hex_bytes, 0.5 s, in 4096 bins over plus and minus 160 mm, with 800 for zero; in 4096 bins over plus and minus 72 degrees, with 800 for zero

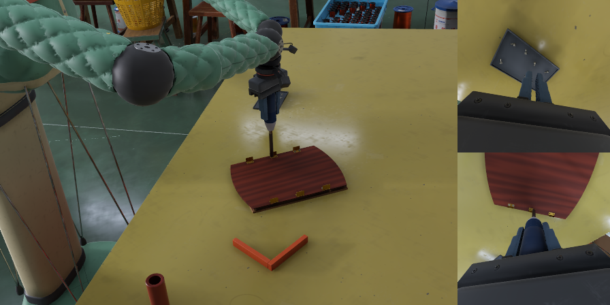R 55 720 1328, 0 100 3, -75 2 -66, 36. L 83 832 1718, 0 100 0, 6 0 -100, 9. Camera 1655, -5 54 84, 100 9 0

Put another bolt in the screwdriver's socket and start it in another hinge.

7F280B84A800800800FFF7FC8027FC800800800E98
